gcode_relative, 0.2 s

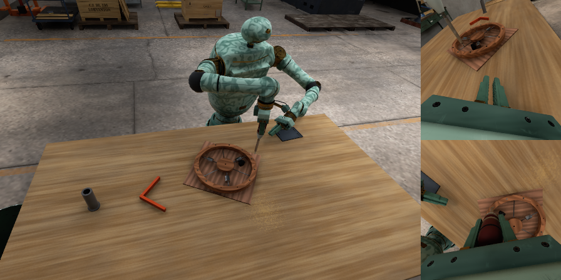R 569 -229 994, 7 8 -99, 70 -72 -1, 35. L 482 -46 836, 3 -86 -50, -87 23 -45, 10. Base. Camera 1128 -873 1631, -62 41 -66, 50 86 6

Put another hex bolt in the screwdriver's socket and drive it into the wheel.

T1 G91 G1 X23.9 Y-40.9 Z-2.0 A0.0 B0.0 C-11.3 S24.7
T2 G91 G1 X-5.8 Y18.8 Z-3.5 A9.9 B-7.8 C-7.1 S13.1
